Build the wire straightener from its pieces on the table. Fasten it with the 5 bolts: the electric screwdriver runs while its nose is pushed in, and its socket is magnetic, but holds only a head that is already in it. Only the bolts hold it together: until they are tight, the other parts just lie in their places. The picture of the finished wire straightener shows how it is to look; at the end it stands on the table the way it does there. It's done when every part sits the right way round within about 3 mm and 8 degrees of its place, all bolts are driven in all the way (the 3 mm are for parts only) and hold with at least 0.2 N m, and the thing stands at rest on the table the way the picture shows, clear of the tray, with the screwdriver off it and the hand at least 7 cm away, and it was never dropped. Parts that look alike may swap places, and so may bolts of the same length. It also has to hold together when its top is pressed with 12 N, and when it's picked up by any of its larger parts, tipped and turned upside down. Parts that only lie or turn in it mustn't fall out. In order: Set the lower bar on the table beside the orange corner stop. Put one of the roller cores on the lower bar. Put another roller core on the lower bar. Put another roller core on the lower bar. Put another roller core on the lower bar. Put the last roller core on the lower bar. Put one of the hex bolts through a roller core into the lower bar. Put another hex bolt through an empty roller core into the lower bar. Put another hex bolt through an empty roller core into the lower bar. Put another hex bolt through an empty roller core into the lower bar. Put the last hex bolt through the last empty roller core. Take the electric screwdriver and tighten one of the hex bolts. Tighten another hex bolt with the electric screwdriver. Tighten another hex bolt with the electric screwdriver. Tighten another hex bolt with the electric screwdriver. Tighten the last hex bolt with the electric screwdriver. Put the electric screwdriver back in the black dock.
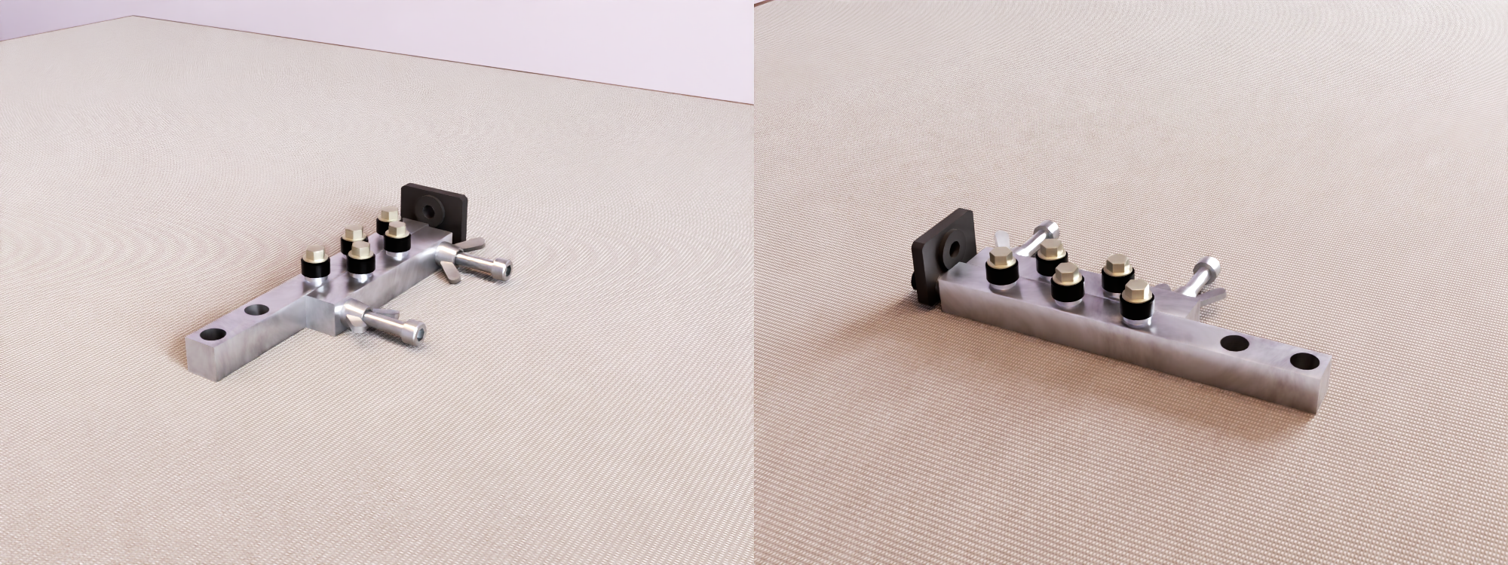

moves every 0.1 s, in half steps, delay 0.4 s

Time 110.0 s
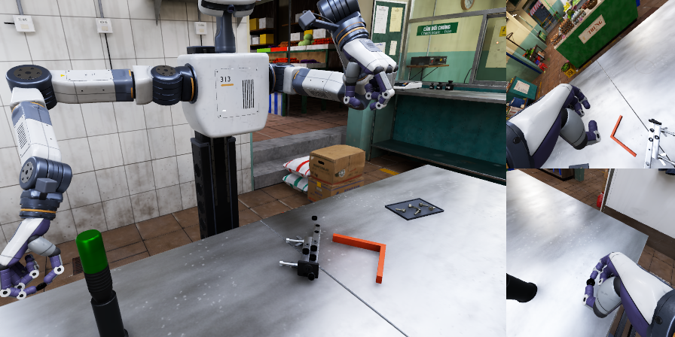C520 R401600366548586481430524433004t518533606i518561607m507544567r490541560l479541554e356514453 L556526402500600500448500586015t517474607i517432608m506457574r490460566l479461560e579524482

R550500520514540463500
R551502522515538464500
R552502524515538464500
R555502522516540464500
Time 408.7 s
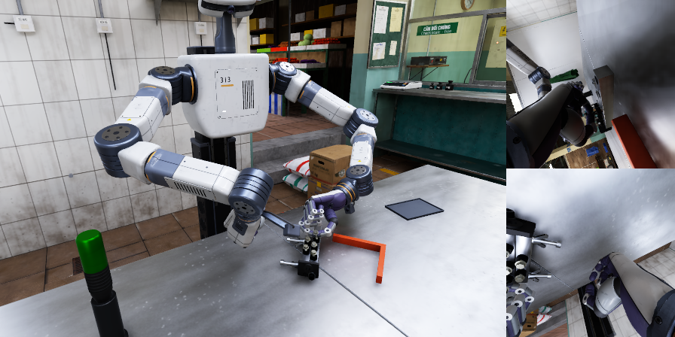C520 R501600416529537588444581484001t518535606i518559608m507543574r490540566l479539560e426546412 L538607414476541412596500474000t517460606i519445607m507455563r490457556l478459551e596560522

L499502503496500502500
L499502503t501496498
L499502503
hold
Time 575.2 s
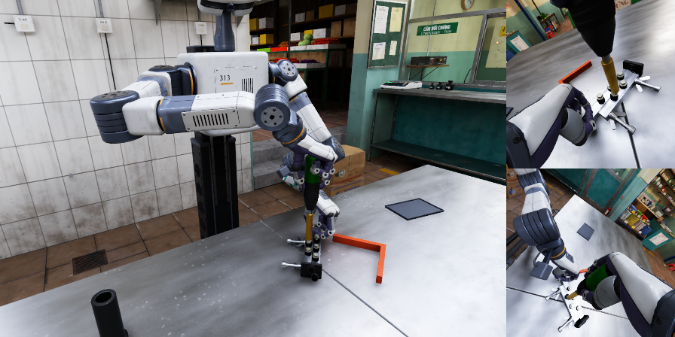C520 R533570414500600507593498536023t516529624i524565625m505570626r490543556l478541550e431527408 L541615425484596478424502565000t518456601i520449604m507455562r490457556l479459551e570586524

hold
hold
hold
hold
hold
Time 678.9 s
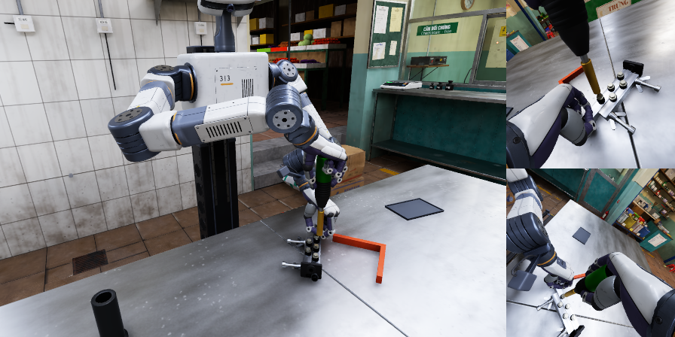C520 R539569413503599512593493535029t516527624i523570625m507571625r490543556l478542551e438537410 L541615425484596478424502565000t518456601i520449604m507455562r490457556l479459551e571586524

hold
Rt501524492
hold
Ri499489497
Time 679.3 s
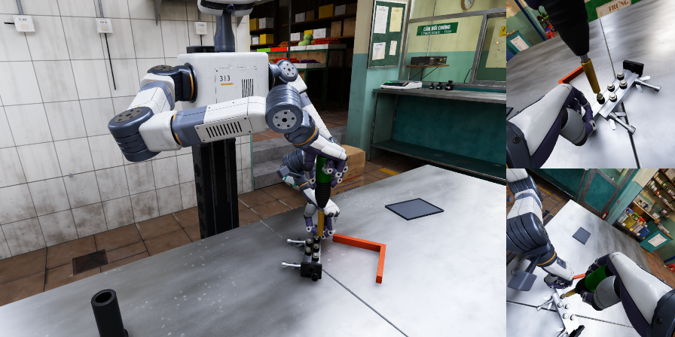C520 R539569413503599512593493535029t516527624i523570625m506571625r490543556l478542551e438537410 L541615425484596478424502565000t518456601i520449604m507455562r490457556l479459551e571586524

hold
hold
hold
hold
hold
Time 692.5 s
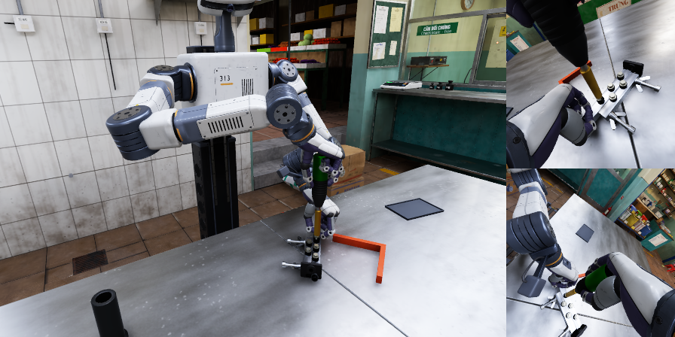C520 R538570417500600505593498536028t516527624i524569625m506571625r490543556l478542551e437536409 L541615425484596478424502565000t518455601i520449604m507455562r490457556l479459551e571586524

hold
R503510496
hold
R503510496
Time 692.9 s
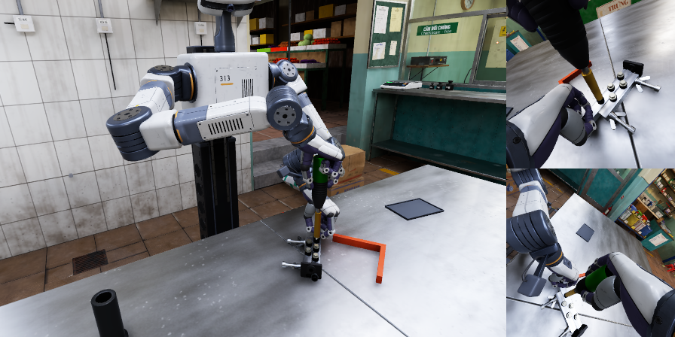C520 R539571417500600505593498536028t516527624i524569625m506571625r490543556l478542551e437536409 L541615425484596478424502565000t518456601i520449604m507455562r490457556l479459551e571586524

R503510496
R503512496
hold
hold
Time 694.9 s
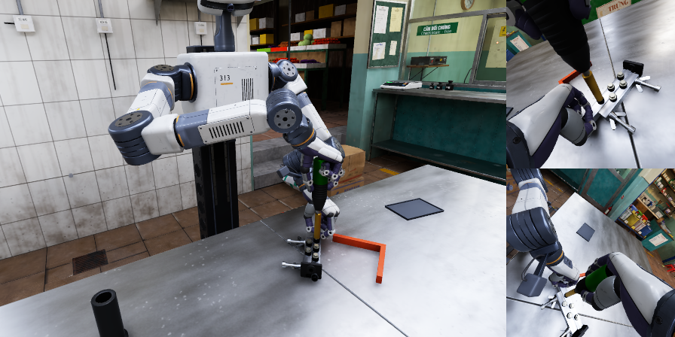C520 R539573417500600505593498536028t516527624i524569625m506571625r490543556l478542551e437539410 L541615425484596478424502565000t518455601i520449604m507455562r490457556l479459551e570586524

R503512496
hold
hold
hold
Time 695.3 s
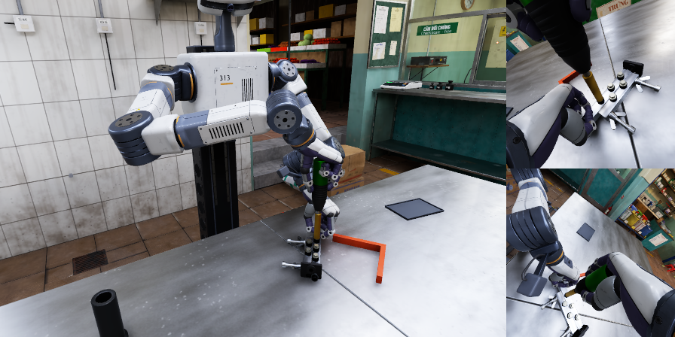C520 R539573417500600505593498536028t516527624i524569625m506571625r490543556l478542551e437539410 L541615425484596478424502565000t518455601i520449604m507455562r490457556l479459551e570586524

R503512496
Rt510532487i498486496m498479492
Rt512533487i497488497
Ri497486496
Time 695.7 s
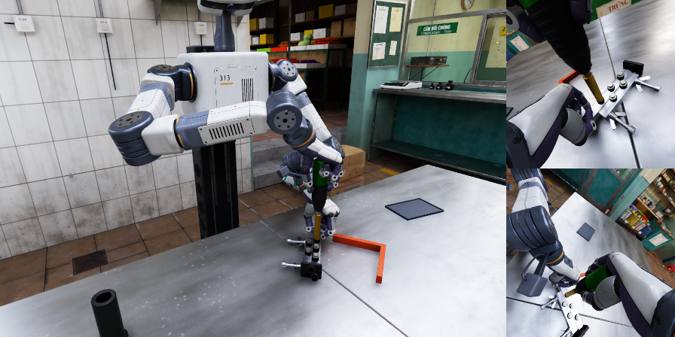C520 R538573418500600505593498536024t511529623i524566624m507571624r489543556l478542551e437540410 L541615425484596478424502565000t518455601i520449604m507455562r490457556l479459551e570586524

Rt504533486i498485495
Ri498484495
Rt501532486
hold
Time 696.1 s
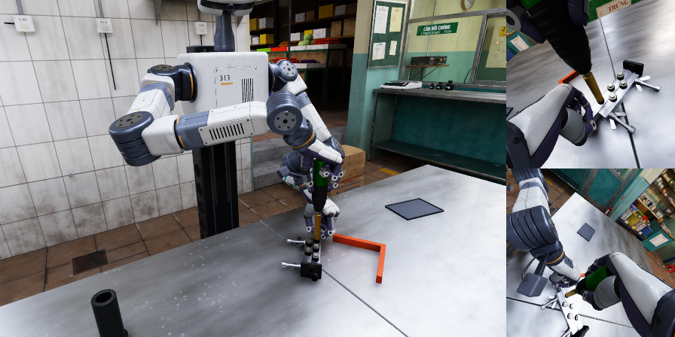C520 R539573417500600505593498536024t518529623i523567625m505569624r489543556l478542551e437540410 L541615425484596478424502565000t518455601i520449604m507455562r490457556l479459551e570586524

Rt501530488i498485496m501482493
R503502496t500528489i499486496m501483493
Rt500518495i499492498m501489497
R503504496t500503499i500498499m500498499
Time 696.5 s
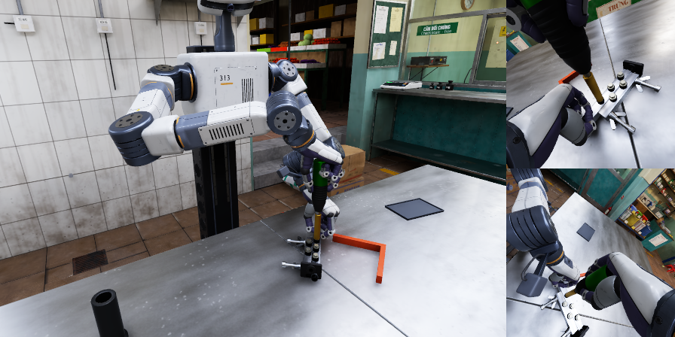C520 R539573417500600505593498536024t518529623i523567625m504569624r489543556l478542551e437540410 L541615425484596478424502565000t518455601i520449604m507455562r490457556l479459551e570586524

R503506496501500502500t500499500i499502500m499501500
Rt501497500i499504500m499504500
Rt500491500i499508500m500508500r500499501l500499501
Rt499488500i500510500m501511500r500499502l500500503
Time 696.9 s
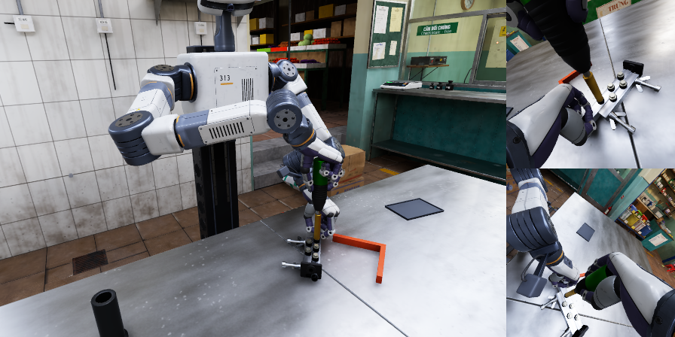C520 R539573417500600505593498536025t517528624i523568625m505569625r489543556l478542551e437539410 L541615425484596478424502565000t518455601i520449604m507455562r490457556l479459551e570586524

Rt498491500i501506500m501506500r501498506l500499503
Rt498496500i501501500m501500500r501499504l500498506
R503502496t498500500r500499507l501498505
R505500497499502503500r500499506l500499504
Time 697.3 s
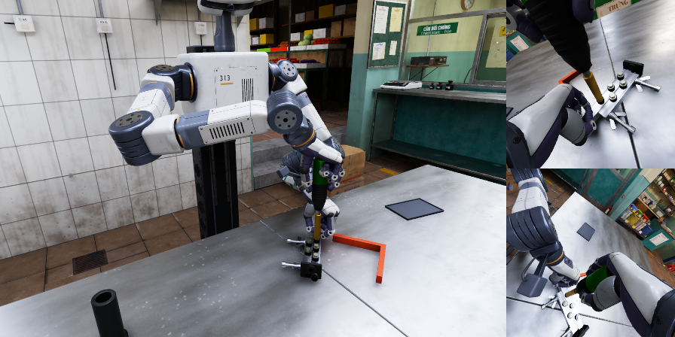C520 R539573417500600505593499536042t517520624i523576625m505578625r489542557l478541552e438539410 L541615425484596478424502565000t518455601i520449604m507455562r490457556l479459551e570586524

R506498499r500500506l500500502
R506500499499500503500r500500502
Rt500501500
R503508496t501507500i500497500m500498500r500500498l500500499
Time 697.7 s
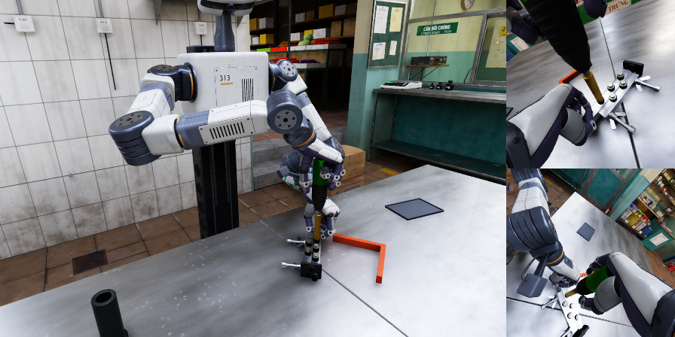C520 R539573417499600505594499535047t515516624i524577625m506578625r490540565l479539558e438539410 L541615425484596478424502565000t518455601i520449604m507455562r490457556l479459551e570586524

Rt501513498i500494499m500495499r500500497l501500497
Rt501520496i499490498m500490498r500500497
R502504495t502523494i499487498m500488497r500500497l501501497
Rr500500497
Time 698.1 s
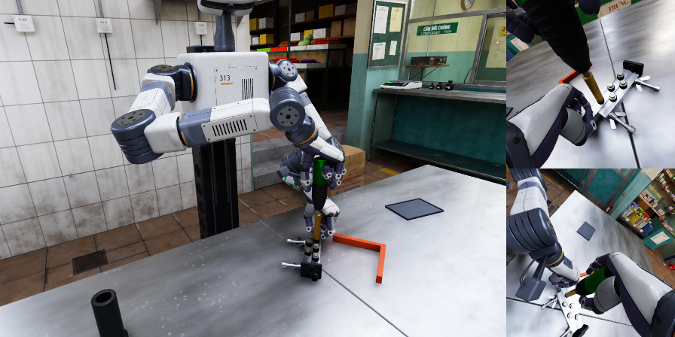C520 R539573418498600504594500535044t515518624i524576625m506577625r490540566l479539559e439538410 L541615425484596478424502565000t518455601i520449604m507455562r490457556l479459551e570586524

Rt501520494i499488498m500488497r500500497l500500498
R503504496t501521493m500487497r500500497l500500498
Rt501522493i499488497r500500497l500500498
Rt502523493l500501498
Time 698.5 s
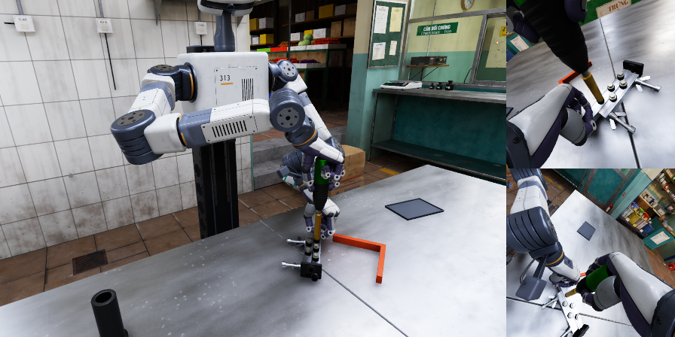C520 R539573418498600504594500535029t516528623i524570625m506572624r490540562l479540555e438539410 L541615425484596478424502565000t518455601i520449604m507455562r490457556l479459551e570586524

Rr500501497l500501498
hold
Rl500501499
Rr500501499
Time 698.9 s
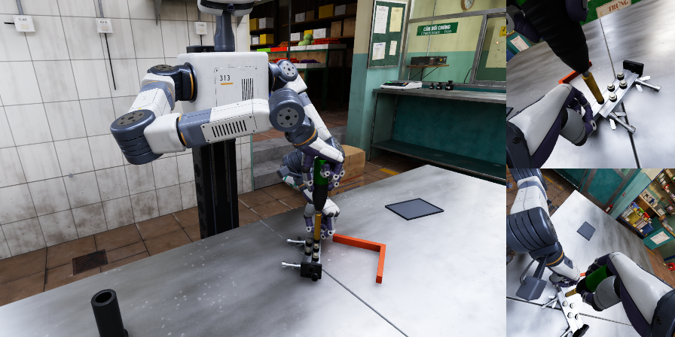C520 R539573418498600504594500535028t516527623i524569625m506571624r490540559l479540553e438539410 L541615425484596478424502565000t518455601i520449604m507455562r490457556l479459551e570586524

hold
R503496496r499501499
R504482495r499501499
R504460495
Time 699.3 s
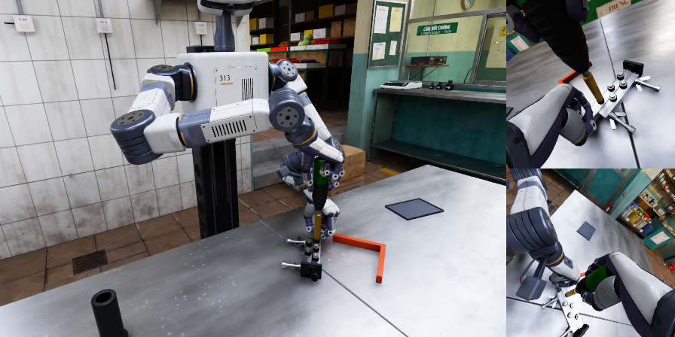C520 R539573418498600504594500535028t516527623i524569625m506571624r490541557l479542551e438539410 L541615425484596478424502565000t518455601i520449604m507455562r490457556l479459551e570586524

R503440496r500501499
R501444497
R503458496
R504476495
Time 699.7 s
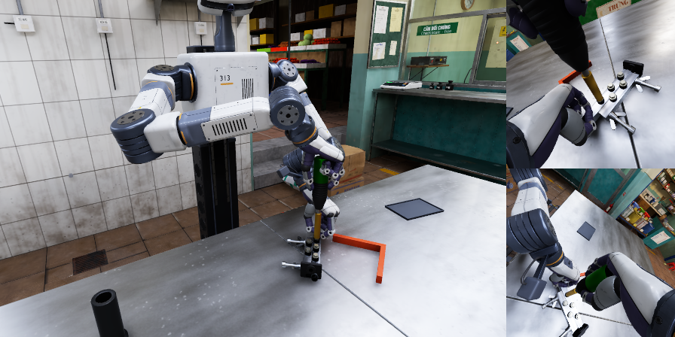C520 R539569418498600504594501535028t516527624i524569625m506571625r490542556l478542551e439537410 L541615425484596478424502565000t518456601i520449604m507455562r490457556l479459551e570586524

hold
hold
hold
hold
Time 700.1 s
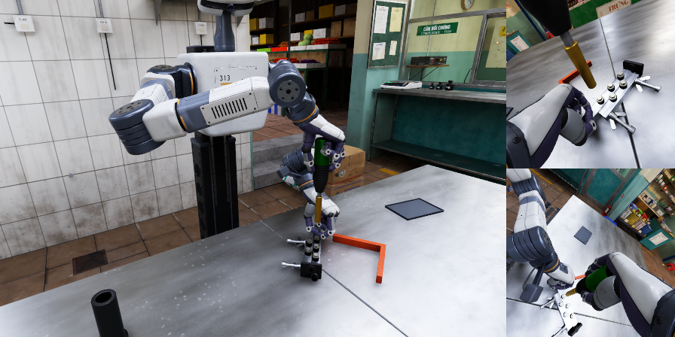C520 R539560418498600504594501535028t516527624i524569625m506571625r490543556l478542551e440532409 L541615425484596478424502565000t518455601i520449604m507455562r490457556l479459551e570586524

R503500496
hold
hold
hold
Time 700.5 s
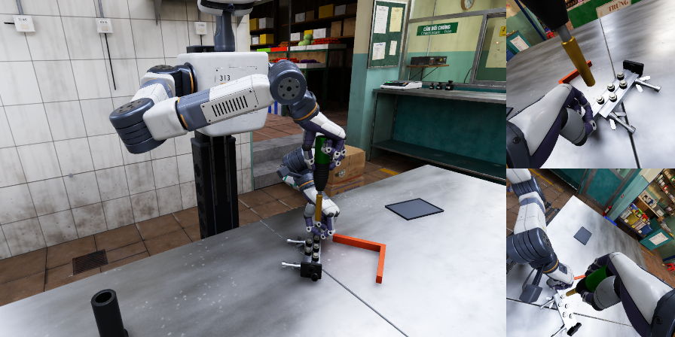C520 R539560418498600504594501535028t516527624i524569625m506571625r490543556l478542551e440532409 L541615425484596478424502565000t518455601i520449604m507455562r490457556l479459551e570586524

hold
hold
hold
hold
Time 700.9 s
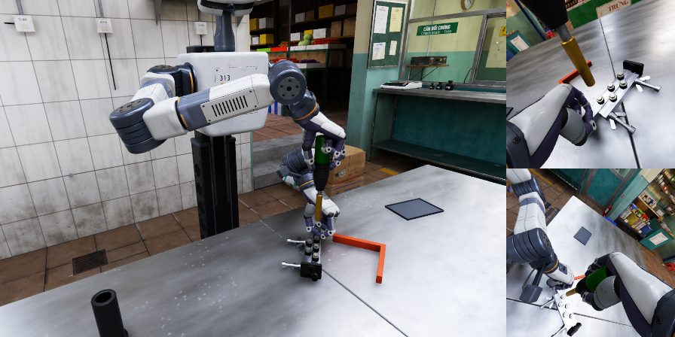C520 R539560418498600504594500535028t516527624i524569625m506571625r490543556l478542551e440532409 L541615425484596478424502565000t518455601i520449604m507455562r490457556l479459551e570586524

hold
hold
hold
hold
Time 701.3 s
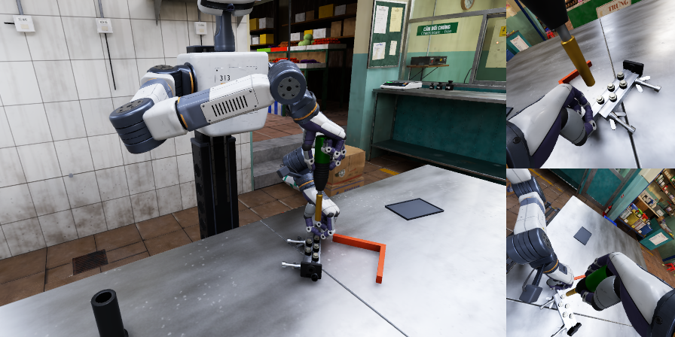C520 R539560418498600504594500535028t516527624i524569625m506571625r490543556l478542551e440532409 L541615425484596478424502565000t518455601i520449604m507455562r490457556l479459551e570586524

hold
hold
hold
hold
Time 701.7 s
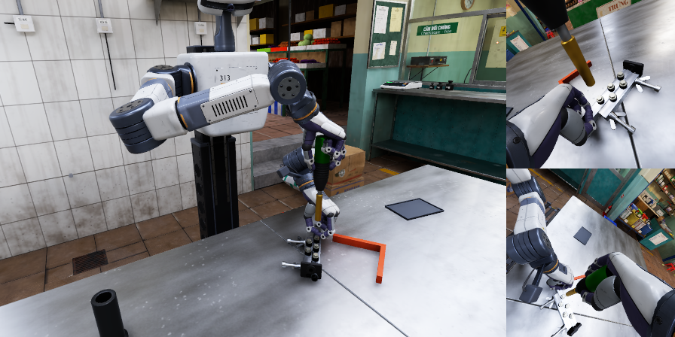C520 R539560418498600504594500535028t516527624i524569625m506571625r490543556l478542551e440532409 L541615425484596478424502565000t518455601i520449604m507455562r490457556l479459551e570586524

Rm500487496
hold
hold
Rt502524492
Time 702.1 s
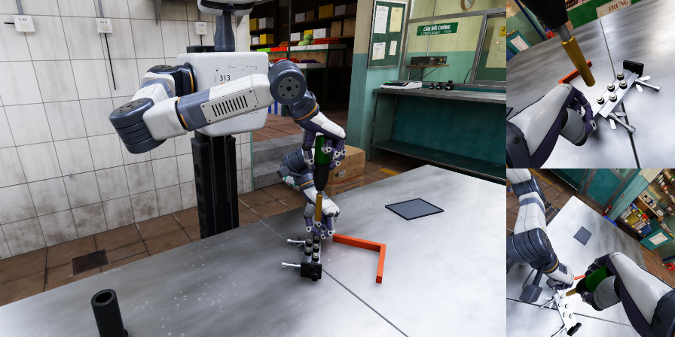C520 R539560418498600504594500535028t516527624i524569625m506571625r490543556l478542551e440532409 L541615425484596478424502565000t518455601i520449604m507455562r490457556l479459551e570586524

hold
hold
Ri498489498
hold
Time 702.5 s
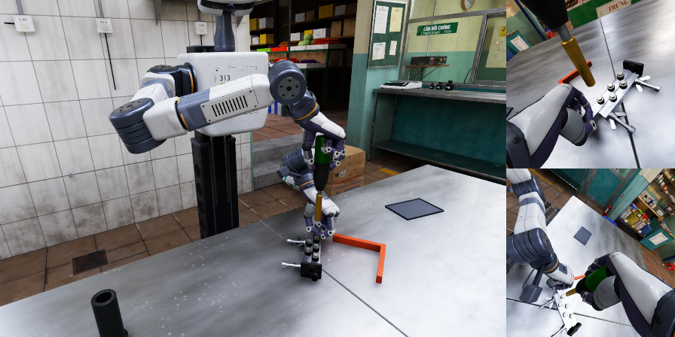C520 R539560418498600504594500535028t516527624i524569625m506571625r490543556l478542551e440532409 L541615425484596478424502565000t518455601i520449604m507455562r490457556l479459551e570586524

Ri498489497
hold
hold
hold
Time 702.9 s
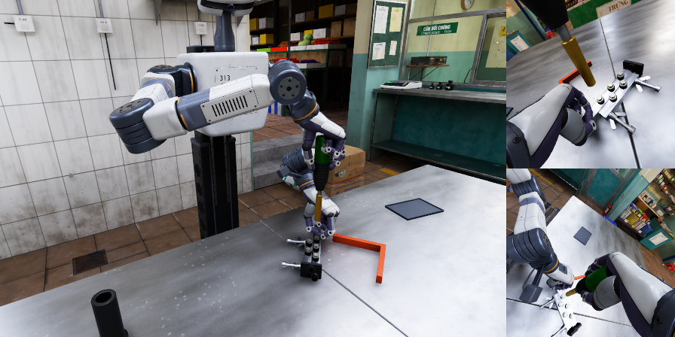C520 R539560418498600504594500535028t516527624i524569625m506572625r490543556l478542551e440532409 L541615425484596478424502565000t518455601i520449604m507455562r490457556l479459551e570586524

hold
Rt503523492
hold
hold
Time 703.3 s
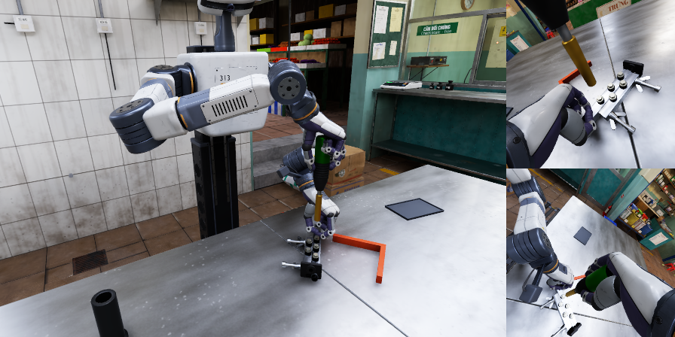C520 R539560418498600504594500535028t516527624i524569625m506572625r490543556l478542551e440532409 L541615425484596478424502565000t518455601i520449604m507455562r490457556l479459551e570586524

hold
Rt501524492
hold
hold
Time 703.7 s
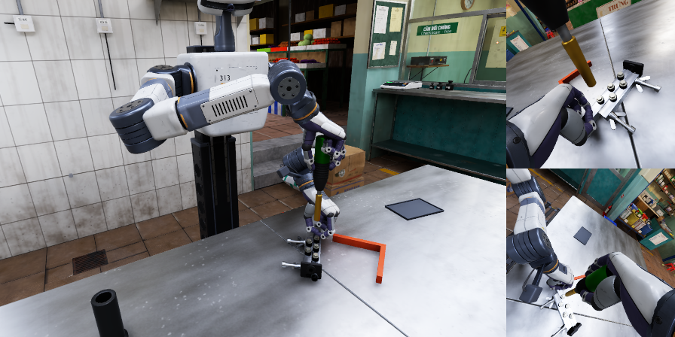C520 R539560418498600504594500535028t517527624i524569625m506571625r490543556l478542551e440532409 L541615425484596478424502565000t518455601i520449604m507455562r490457556l479459551e570586524

hold
hold
hold
hold
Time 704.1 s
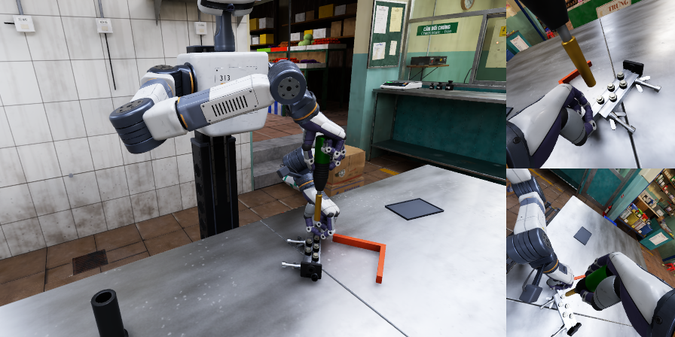C520 R539560418498600504594500535028t517527624i524569625m506571625r490543556l478542551e440532409 L541615425484596478424502565000t518455601i520449604m507455562r490457556l479459551e570586524

hold
hold
hold
hold
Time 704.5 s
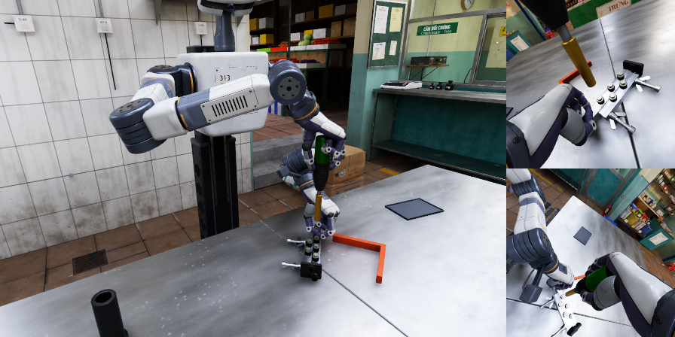C520 R539560418498600504594500535028t517527624i524569625m506571625r490543556l478542551e440532409 L541615425484596478424502565000t518455601i520449604m507455562r490457556l479459551e570586524

hold
hold
hold
hold
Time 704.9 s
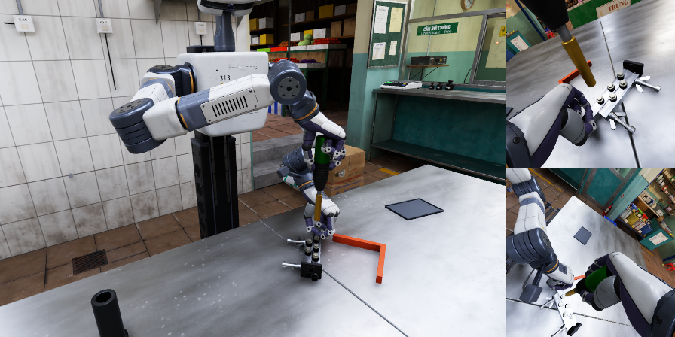C520 R539560418498600504594500535028t517527624i524569625m506571625r490543556l478542551e440532409 L541615425484596478424502565000t518455601i520449604m507455562r490457556l479459551e570586524

hold
hold
Rt501523492
hold
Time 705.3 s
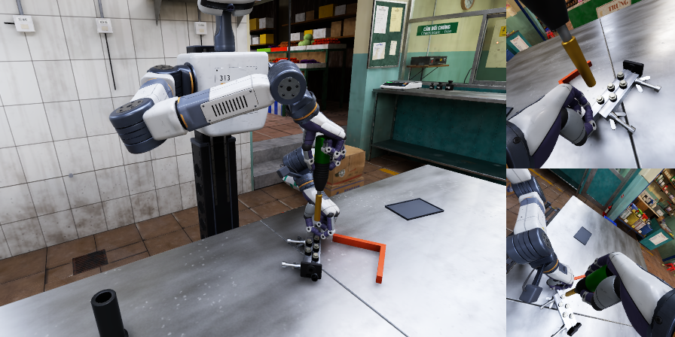C520 R539560418498600504594500535028t517527624i524569625m506571625r490543556l478542551e440532409 L541615425484596478424502565000t518455601i520449604m507455562r490457556l479459551e570586524

hold
hold
Rm500487495
hold
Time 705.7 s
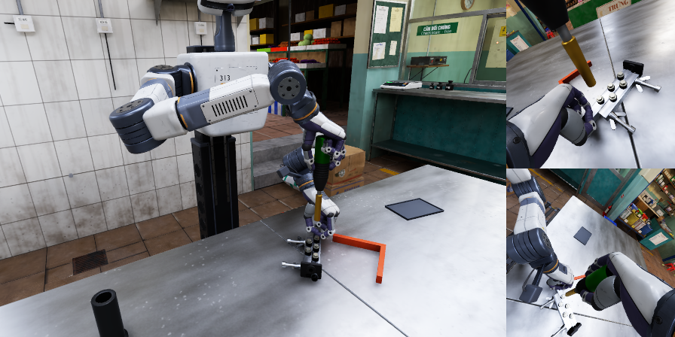C520 R539560418498600504594500535028t517527624i524569625m506571625r490543556l478542551e440532409 L541615425484596478424502565000t518455601i520449604m507455562r490457556l479459551e570586524

hold
Rt500524492
hold
hold
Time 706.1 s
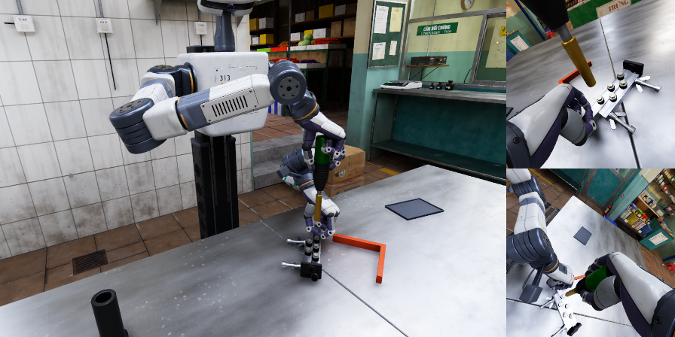C520 R539560418498600504594500535028t517527624i524569625m506571625r490543556l478542551e440532409 L541615425484596478424502565000t518455601i520449604m507455562r490457556l479459551e570586524

Rt502524492
hold
hold
hold
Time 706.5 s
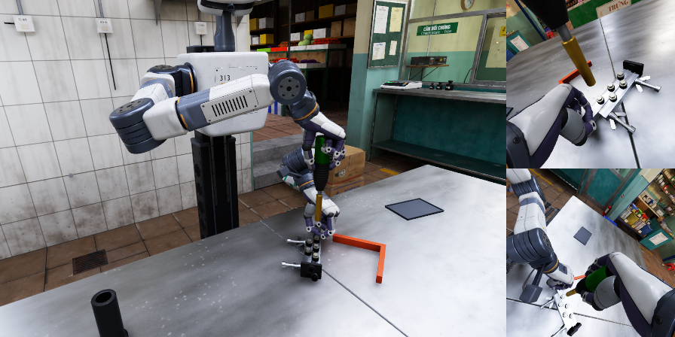C520 R539560418498600504594500535028t515527624i524569625m506571625r490543556l478542551e440532409 L541615425484596478424502565000t518455601i520449604m507455562r490457556l479459551e570586524

hold
hold
hold
hold
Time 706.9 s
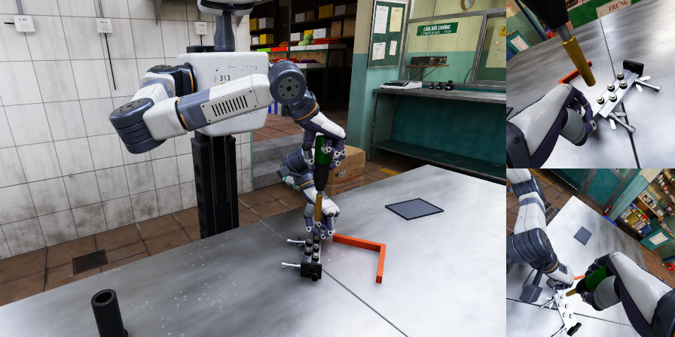C520 R539560418498600504594500535028t516527624i524569625m506571625r490543556l478542551e440532409 L541615425484596478424502565000t518455601i520449604m507455562r490457556l479459551e570586524

hold
hold
hold
hold
